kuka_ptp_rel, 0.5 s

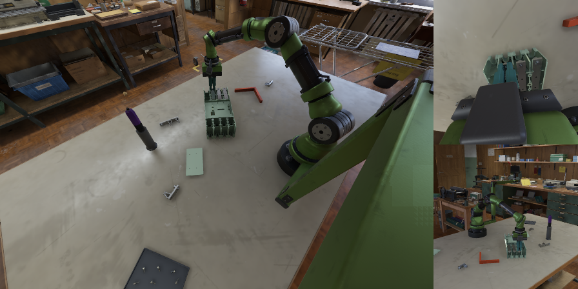R joints 13 53 17 60 -37 83 19, 553 -39 73, -2 2 -100, -65 -76 0, 7. Camera 31 449 536, 41 -41 -81, -71 -71 0

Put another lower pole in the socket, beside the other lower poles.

PTP_REL {A1 -0.38, A2 -1.99, A3 -0.39, A4 -1.51, A5 -0.63, A6 4.19, A7 -2.03}
GRIP(21.8)
